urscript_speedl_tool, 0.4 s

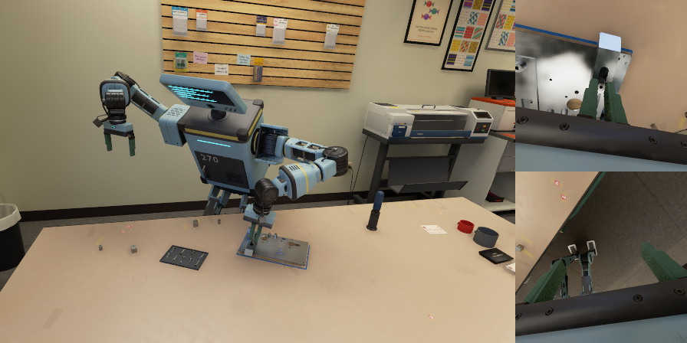R -548 441 1206, 0 100 0, -94 0 35, 110. L 36 671 970, -15 99 4, -96 -15 23, 11. Base. Camera 731, 3 38 92, 100 -7 0

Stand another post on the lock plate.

speedl(in_tool([0.000, 0.000, 0.000, 0.00, 0.00, 0.00]), a=5) # right
rq_move(0) # right
speedl(in_tool([0.000, 0.012, 0.010, 0.31, -0.01, 0.00]), a=5) # left
rq_move(240) # left
set_base([0.000, 0.000, 0.000])
